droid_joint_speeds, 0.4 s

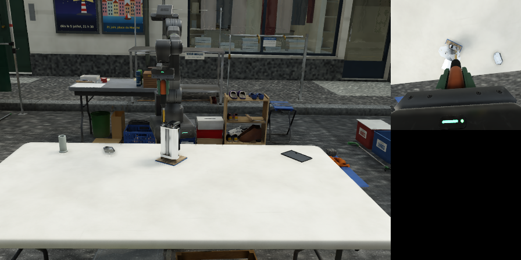R joints 9 20 75 0 85 7, 502 -135 1140, -1 1 -100, -27 -96 -1, 30. Torso joints 445. Base. Camera 2268 -432 1518, -92 25 -31, 25 97 2

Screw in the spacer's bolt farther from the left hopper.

[0.00, 0.01, 0.02, -0.02, -0.02, 0.00, 1.00, 0.000, 0.000, 0.000, 0.000]
